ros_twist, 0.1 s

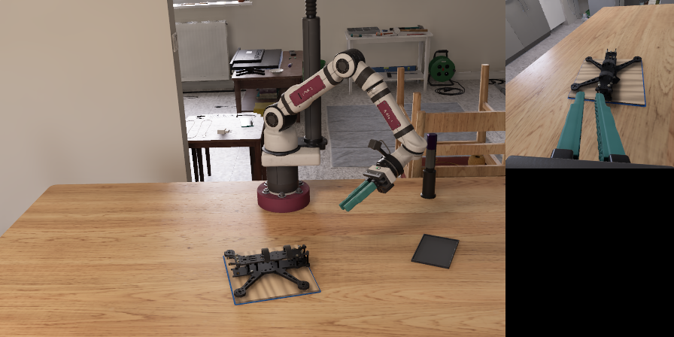R 357 180 159, 49 -74 -46, -87 -42 -24, 14. Camera 1703 94 830, -92 -10 -38, -9 99 -6

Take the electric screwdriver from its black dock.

twist: {linear: {x: -0.085, y: 0.197, z: 0.048}, angular: {x: 0.66, y: -0.02, z: -0.03}}
gripper: {position: 0.020}
